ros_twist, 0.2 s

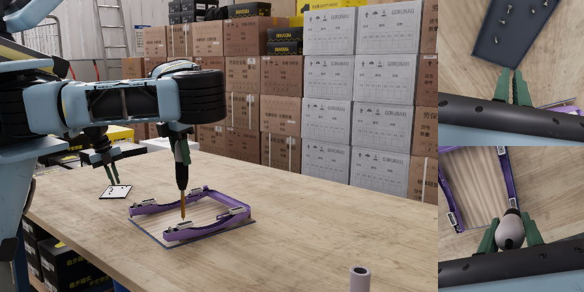R 444 -226 238, 20 -3 -98, -16 -99 0, 35. L 499 244 63, 19 -19 -96, 87 -43 25, 8. Base. Camera -234 -1089 514, 67 71 -22, 72 -69 -2

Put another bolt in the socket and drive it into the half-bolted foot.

right_twist: {linear: {x: 0.002, y: -0.003, z: -0.003}, angular: {x: 0.00, y: 0.00, z: 0.00}}
right_gripper: {position: 0.000}
left_twist: {linear: {x: -0.016, y: 0.086, z: -0.035}, angular: {x: -0.02, y: 0.68, z: 0.81}}
left_gripper: {position: 0.009}
cmd_vel: {linear: {x: 0.000, y: 0.000}, angular: {z: 0.00}}
